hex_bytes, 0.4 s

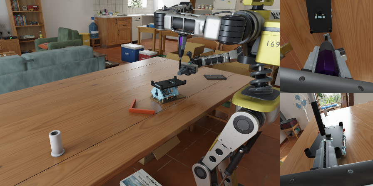R 247 393 1266, -67 13 -73, -74 0 68, 2. L 242 232 1261, -1 100 0, -28 0 96, 32. Base. Camera 520, 0 38 92, 100 -1 0

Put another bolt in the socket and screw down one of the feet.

8088017DD7FC81B7FAFFF8007FC82E800800800CCD800800800
